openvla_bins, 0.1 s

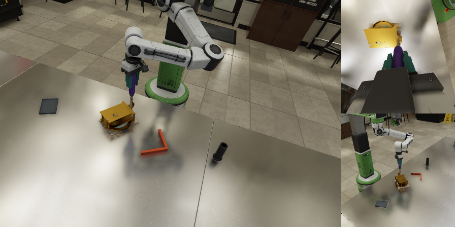R -182 -142 1007, -16 72 68, 62 -46 63, 30. Base. Camera 846, 17 -72 -68

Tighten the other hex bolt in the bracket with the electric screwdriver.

128 129 128 128 128 128 1 128 128 128
